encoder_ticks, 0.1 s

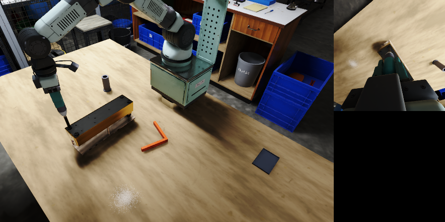R joints 5 45 -3 74 3 61 12, 581 -96 266, -1 0 -100, -34 -94 0, 32. Camera 754 585 790, -55 -48 -68, -69 72 4
2101,2558,2012,2890,2079,2748,2183,32

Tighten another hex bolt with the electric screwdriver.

2101,2559,2012,2895,2079,2740,2183,1
